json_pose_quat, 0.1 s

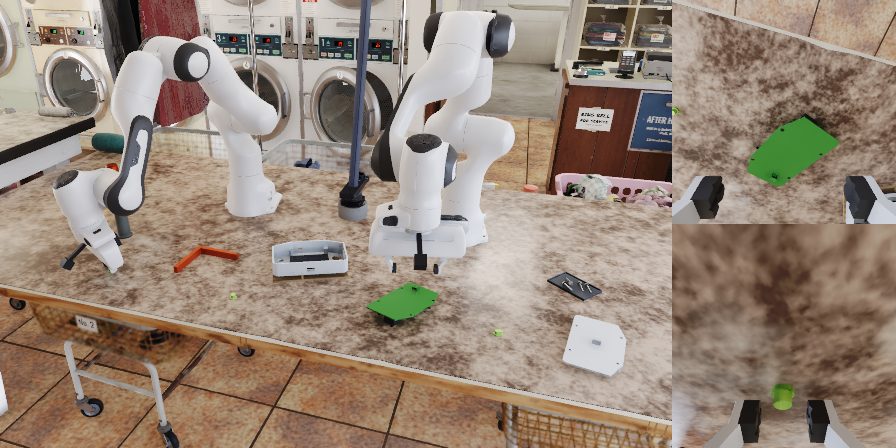R 567 -546 23, -18 10 -98, -49 -87 0, 30. L 621 319 198, 0 0 -100, 25 -97 0, 80. Camera 1658 477 808, -85 -28 -44, -31 95 0
{"right": {"position": [0.567, -0.546, 0.023], "rotation": [0.027, -0.962, 0.253, 0.103], "gripper": 0.030}, "left": {"position": [0.621, 0.319, 0.198], "rotation": [0.001, 0.992, 0.124, 0.001], "gripper": 0.080}}

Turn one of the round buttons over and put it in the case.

{"right": {"position": [0.567, -0.546, 0.019], "rotation": [0.027, -0.962, 0.253, 0.102]}}
